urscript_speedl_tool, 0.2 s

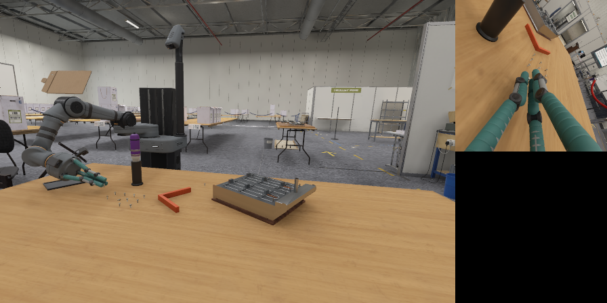R -466 280 778, 94 29 -18, 30 -96 0, 10. Base. Camera 1086, 0 19 98, 100 -2 0

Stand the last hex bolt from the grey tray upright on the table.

speedl(in_tool([-0.001, -0.022, 0.028, -0.13, -0.03, 0.20]), a=5)
rq_move(237)
set_base([0.000, 0.000, 0.00])
